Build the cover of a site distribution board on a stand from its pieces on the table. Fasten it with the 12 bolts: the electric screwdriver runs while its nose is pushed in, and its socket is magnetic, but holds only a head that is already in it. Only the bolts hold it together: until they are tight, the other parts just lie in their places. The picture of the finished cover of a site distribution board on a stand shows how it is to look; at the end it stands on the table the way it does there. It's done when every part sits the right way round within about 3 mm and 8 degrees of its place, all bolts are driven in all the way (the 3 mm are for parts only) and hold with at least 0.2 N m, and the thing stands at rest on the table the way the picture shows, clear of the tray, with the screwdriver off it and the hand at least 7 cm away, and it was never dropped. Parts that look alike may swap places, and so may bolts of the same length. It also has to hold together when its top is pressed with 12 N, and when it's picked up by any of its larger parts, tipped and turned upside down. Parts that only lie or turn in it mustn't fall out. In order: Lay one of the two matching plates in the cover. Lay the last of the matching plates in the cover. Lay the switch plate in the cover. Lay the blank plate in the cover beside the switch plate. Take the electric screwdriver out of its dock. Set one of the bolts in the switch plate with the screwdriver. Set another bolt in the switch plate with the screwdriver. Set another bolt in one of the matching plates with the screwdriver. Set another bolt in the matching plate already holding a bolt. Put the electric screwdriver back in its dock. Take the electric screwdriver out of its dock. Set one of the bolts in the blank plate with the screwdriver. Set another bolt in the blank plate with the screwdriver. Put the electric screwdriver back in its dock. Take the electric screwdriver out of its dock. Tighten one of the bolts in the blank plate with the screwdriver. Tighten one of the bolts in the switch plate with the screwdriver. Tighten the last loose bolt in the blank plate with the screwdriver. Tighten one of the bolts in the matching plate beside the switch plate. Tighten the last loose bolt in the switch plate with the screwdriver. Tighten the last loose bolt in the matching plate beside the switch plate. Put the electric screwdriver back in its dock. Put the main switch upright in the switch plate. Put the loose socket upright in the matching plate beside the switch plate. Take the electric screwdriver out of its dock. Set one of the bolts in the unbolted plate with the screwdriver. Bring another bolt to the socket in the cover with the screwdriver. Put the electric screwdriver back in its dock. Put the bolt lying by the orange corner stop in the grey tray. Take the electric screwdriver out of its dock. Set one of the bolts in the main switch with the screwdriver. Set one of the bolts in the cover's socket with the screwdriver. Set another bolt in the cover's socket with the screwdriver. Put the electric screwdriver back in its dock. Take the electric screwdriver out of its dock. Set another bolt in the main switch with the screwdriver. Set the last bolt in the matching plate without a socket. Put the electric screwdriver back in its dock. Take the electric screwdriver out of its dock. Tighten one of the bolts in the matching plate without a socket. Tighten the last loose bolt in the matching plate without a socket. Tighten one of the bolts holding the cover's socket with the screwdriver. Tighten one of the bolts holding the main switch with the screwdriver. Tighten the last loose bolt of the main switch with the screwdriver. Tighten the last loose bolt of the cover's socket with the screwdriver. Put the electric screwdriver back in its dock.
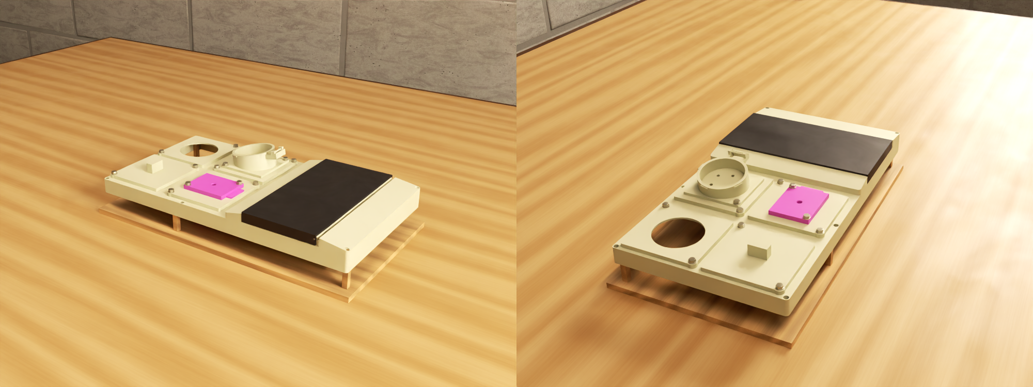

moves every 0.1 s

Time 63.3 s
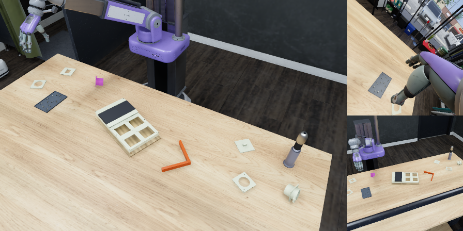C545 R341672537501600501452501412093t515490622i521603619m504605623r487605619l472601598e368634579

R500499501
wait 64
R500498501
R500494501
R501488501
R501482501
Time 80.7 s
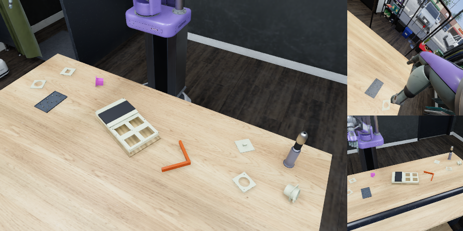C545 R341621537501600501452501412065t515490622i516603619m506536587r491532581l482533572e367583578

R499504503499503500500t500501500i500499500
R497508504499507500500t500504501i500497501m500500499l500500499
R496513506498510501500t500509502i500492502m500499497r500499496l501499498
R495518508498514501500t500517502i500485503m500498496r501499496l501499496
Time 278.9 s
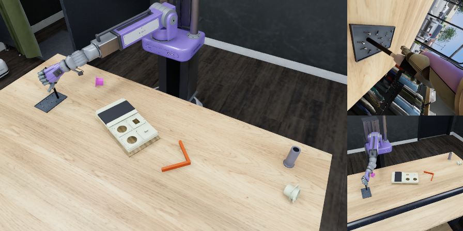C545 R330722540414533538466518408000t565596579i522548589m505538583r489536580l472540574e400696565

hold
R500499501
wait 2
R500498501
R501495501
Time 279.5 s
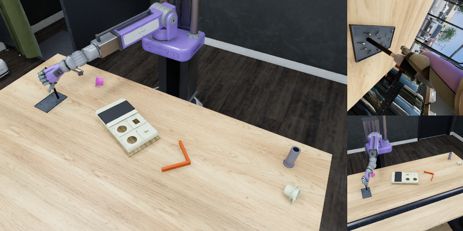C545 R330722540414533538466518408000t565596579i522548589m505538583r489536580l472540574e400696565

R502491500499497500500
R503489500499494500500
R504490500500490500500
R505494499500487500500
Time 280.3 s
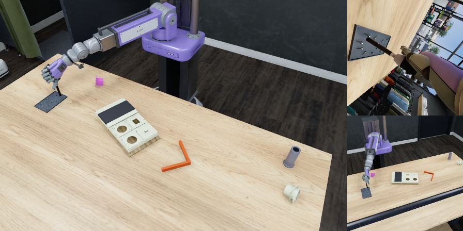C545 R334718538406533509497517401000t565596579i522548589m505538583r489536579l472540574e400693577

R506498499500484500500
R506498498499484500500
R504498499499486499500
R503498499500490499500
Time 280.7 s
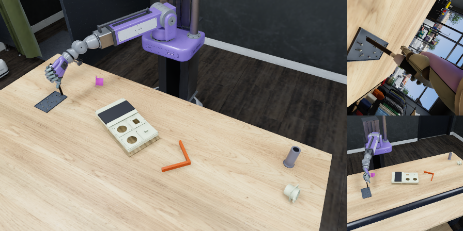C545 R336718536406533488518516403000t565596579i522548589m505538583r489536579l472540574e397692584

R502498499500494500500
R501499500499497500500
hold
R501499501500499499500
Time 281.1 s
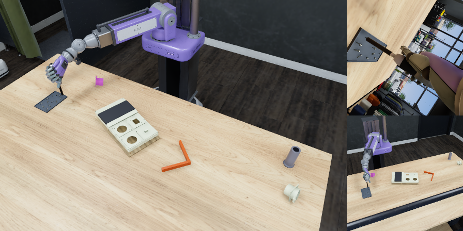C545 R337717536407532482524516404000t565596579i522548589m505538583r489536579l472540574e396693585

hold
hold
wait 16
R499499501
R496500502
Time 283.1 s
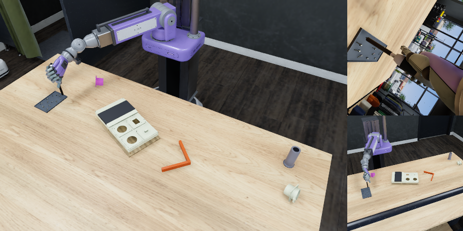C545 R337718536407532482524516404000t565596579i522548589m505538583r489536579l472540574e396692585

R493501503
R489502504
R487502505
R489502505
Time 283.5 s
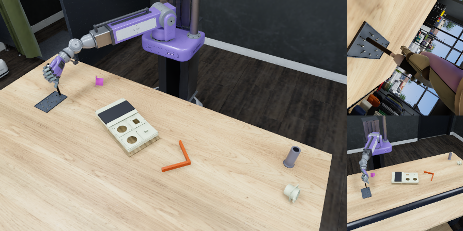C545 R332719537407532482525516404000t565596579i522548589m505538583r489536579l472540574e392693586

R494502503
R498502501
R500502501
R501501501
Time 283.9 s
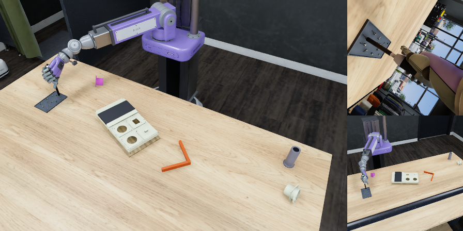C545 R331720537407532482525516404000t565596579i522548589m505538583r489536579l472540574e390695586

R501500501
R501500500
hold
hold
R500499501
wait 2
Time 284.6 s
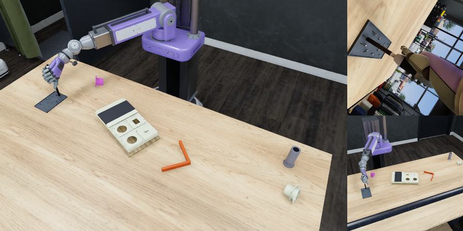C545 R331721537407532482524516404000t565596579i522548589m505538583r489536579l472540574e390695586

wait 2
R500500501
hold
Rm500499495
hold
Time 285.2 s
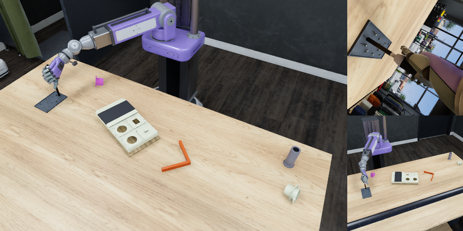C545 R331721537407533482524516404000t565596579i522548589m505538583r489536579l472540574e390695586

hold
hold
R501500502501505500500r500499496
R501500504501512500500
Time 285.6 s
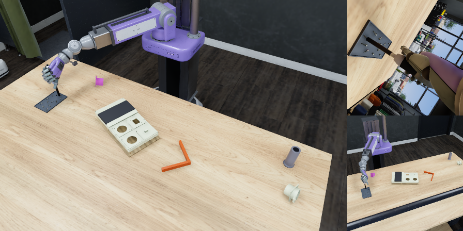C545 R331721538407533484522516404000t565596579i522548589m505538583r489536579l472540574e391695586

R503500504500516500500l500499498
R504500504500518500500
R505500504500518500500i500498496
R504499505500518500500m500499495
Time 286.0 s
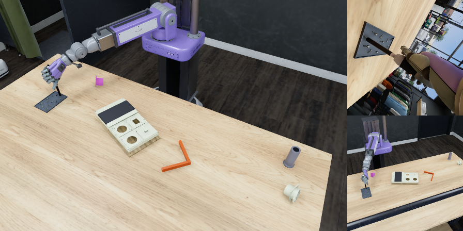C545 R332721541406533508498517402000t565596579i522547589m505538583r489536579l472539574e398695579

R504499505500518500500
R505499505500519501500
R505499506500519501500i500498496
R506499506500519501500
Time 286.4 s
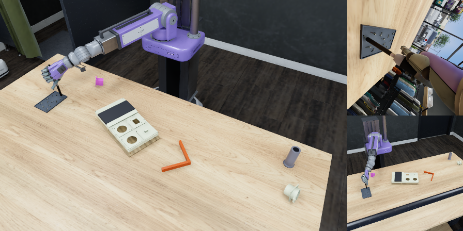C545 R333721544411533532472517406000t565596579i522547589m505537583r489536579l472539574e403695571

R506499505500519501500
R506499505500519500500
R506499504501518500500
R507499504501518500500
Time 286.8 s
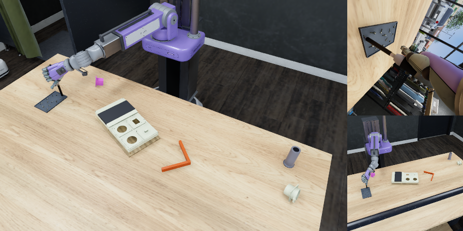C545 R336721547423532555448517416000t565596579i522547589m505537583r489536579l472539574e405695561

R507499504500514500500
R507499502500507500500
R506499502
R506499502
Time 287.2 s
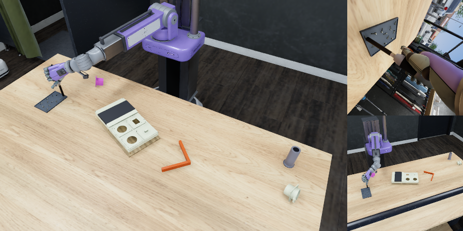C545 R339721548430532564438517424000t565596579i522547589m505537583r489536579l472539574e406695557

R505499502
R504499501
Rr500499496
R502498500
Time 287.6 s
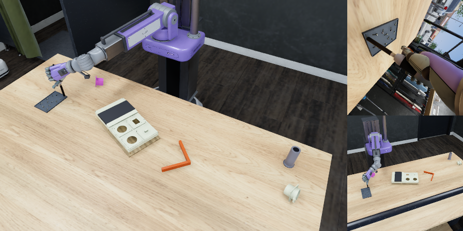C545 R341721548430532564437517424000t564597578i522547589m505537583r489536579l472539574e408695557

R502497500
R501496500
R500496501
R500495501i500498496m500499495
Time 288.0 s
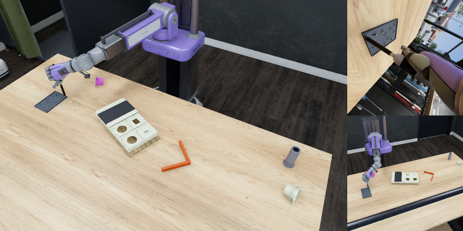C545 R341720548430532564437517424000t565596578i522547589m505537583r489536579l472539574e408694557

R499495501499499498500
R496497502498498496500
R491499503497496493500
R486501504495494490500
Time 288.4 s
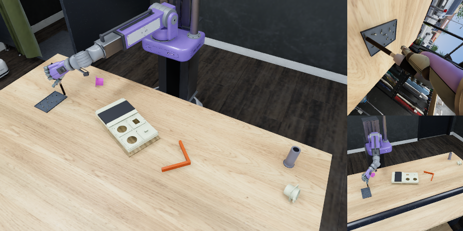C545 R339719548430537562441519422000t565596578i522547589m505537583r489536579l472539574e406692559

R483503505494492487500
R481504505493492486500
R481505504493492486500
R482507503493492486500
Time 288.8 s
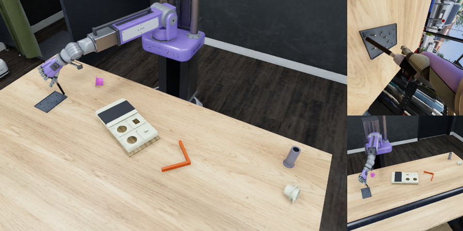C545 R331723549433555550454522414000t565596578i522547589m505537583r489536579l472539574e394686566

R483508502493491486500
R483509502493491486500
R484509501493492485500
R484510500493492485500
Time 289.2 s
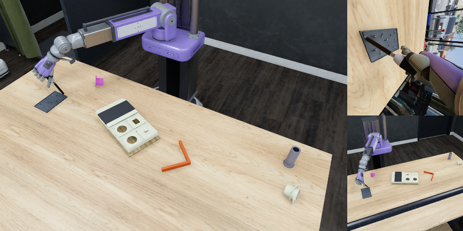C545 R324727549441572536470522407000t565596578i522547589m505537583r489536579l472539574e380684572

R484511500493492485500
R485513499493492486500i500498496
R487515498493492486500
R489515497494491485500
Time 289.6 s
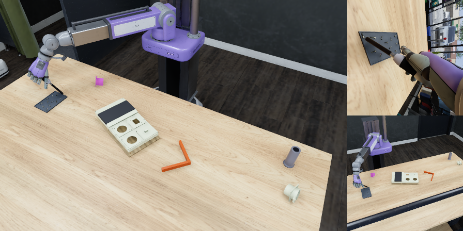C545 R318734547453586522485517403000t565596579i522547589m505537583r489536579l472539574e365685577

R489515497494491485500
R489515496493492485500
R490516496493492486500
R490518495494492486500
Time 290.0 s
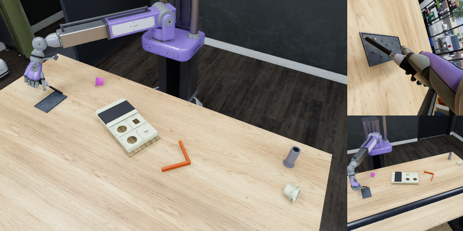C545 R314741545470595509501509400000t565596579i522547588m505537583r489536579l472539574e348690580

R493515495495494488500
R496510497496496492500
R499505499498498495500
R501501499499499498500
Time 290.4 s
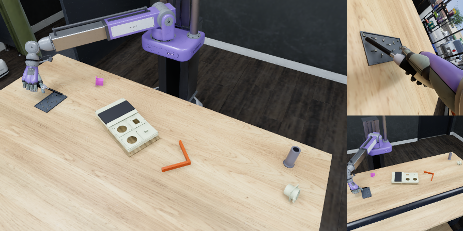C545 R312747543482598502508503400000t565596579i522547588m505537583r489536579l472539574e338695580

R501499500
hold
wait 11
R501499500
R501500500
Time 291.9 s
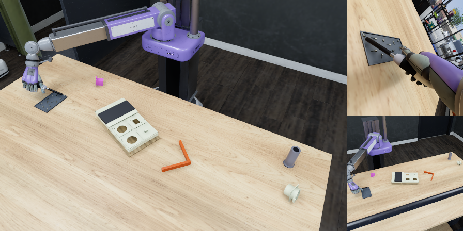C545 R312747543482598501509503400000t565596579i522547588m505537583r489536579l472539574e338695580

R503501501
R504501501
R504500500
R504499500
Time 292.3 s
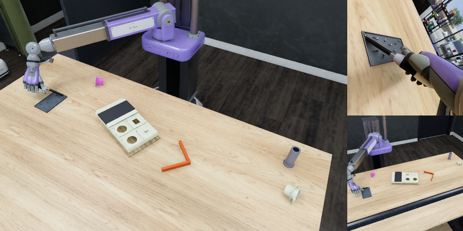C545 R313748543482598501509503400000t565596579i522547588m505537583r489536579l472539574e339696580

hold
R503499501500501500500
R503502505500504498500
R502505509500507496500
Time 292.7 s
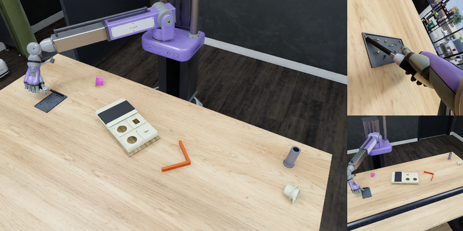C545 R314749543484599502506503400000t564596578i522547588m505537583r489536579l472539574e340697581

R502507511499509495500
R503509511499509494500
R504510509499507494500
R504510506499505495500m500499495
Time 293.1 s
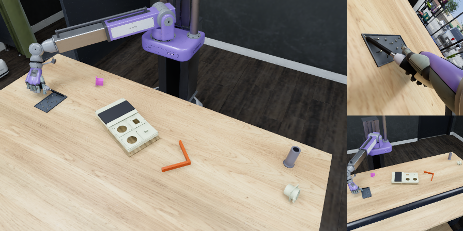C545 R315753547494600502493501400000t564597578i522547588m505537583r489536579l472539574e340700585

R503507503499502496500
R502506501499500497500i500498496
R502505500500499499500
R503503500500499500500
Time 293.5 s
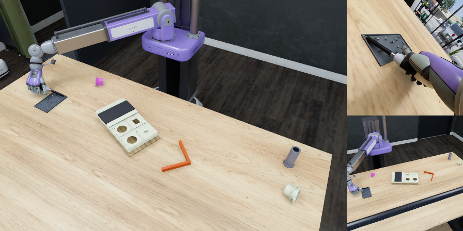C545 R316755548501600500491500400000t564597578i522547588m505537582r489536579l472539574e338703586

R503503500500499500500
R502502500500499500500m500499495r500499496
hold
hold
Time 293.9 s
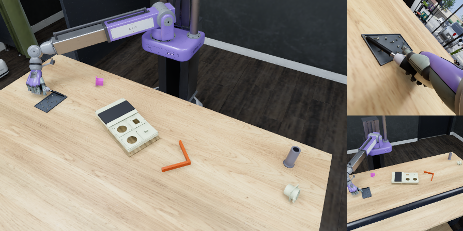C545 R316756548504600499491500400000t564597578i522546588m505537582r489535579l472539574e336704586

R503499500501499503500i500498496
hold
hold
hold
hold
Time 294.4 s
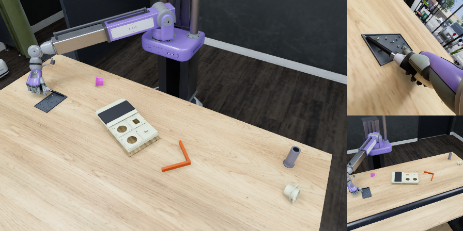C545 R316756548503600500490500400000t564597578i522546588m505537582r489535578l472539574e337704586

R502497500500499503500
R500492500501499504500
R500489499501499505500m500499495
R499488499501499506500
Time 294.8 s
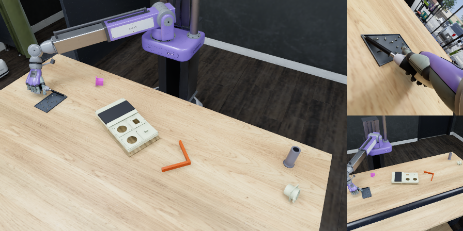C545 R315754548500600500491500400000t564596578i522546588m505537582r489535578l472539573e338702586

R498488499501499506500i500498496
R496487498501498505500
R494483496502496507500
R493478494502494510500
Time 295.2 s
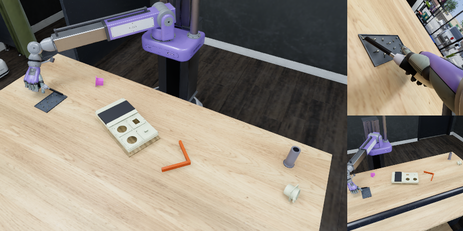C545 R313749547491600502494502400000t564596578i521546588m505537582r489535578l472539573e339697584

R495478495502495509500
R497483498501497506500
R499490500500498504500
hold
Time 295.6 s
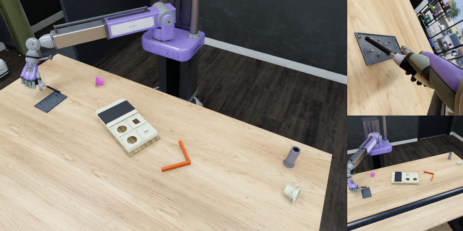C545 R311743545481598503499503400000t564596578i521546588m505537582r489535578l472539573e340691582

R501497500
R501498500
hold
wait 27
R501499500500499499500
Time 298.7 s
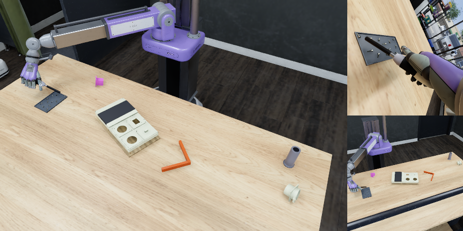C545 R311743545480598503500503400000t564596578i521546588m505537582r489535578l472539573e341691582

R501501499500498499500
R502504497500497499500
R502507494500496499500
R502507494500495499500
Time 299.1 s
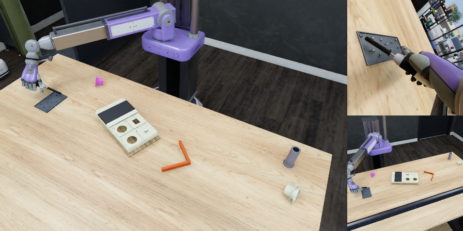C545 R311746543481598502505503400000t564596578i521546588m505537582r489535578l472539573e339693581

R501505495500496499500
R501502498500497500500
R501500499
hold
hold
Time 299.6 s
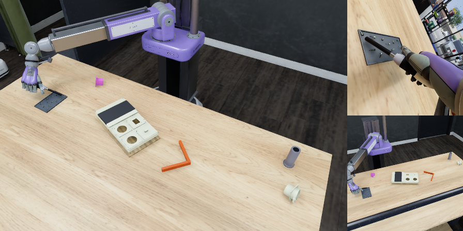C545 R311747542481598502508503400000t564596578i521546588m505537582r489535578l472539573e338695580

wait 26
R501497501
R503493500500500503500
R506488500500500507500
R509482499500500511500
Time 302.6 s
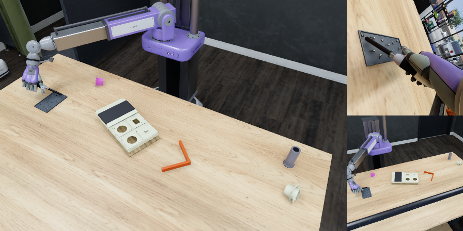C545 R313744542475597502508504400000t564596579i521546588m505537582r489535578l472539573e341693580

R512478499501500514500
R514477498501500516500
R516477497501500517500
R517478497501500516500
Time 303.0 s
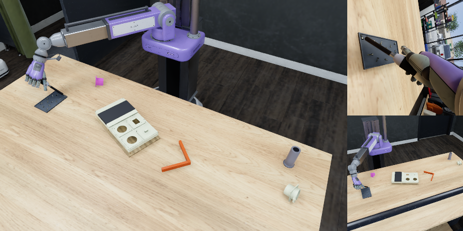C545 R317735541453588503507507400000t564596579i521546588m505537582r489535578l472539573e356688579

R518479498501500516500
R519481498501500517500
R520482498501500517500
R521483497501500517500
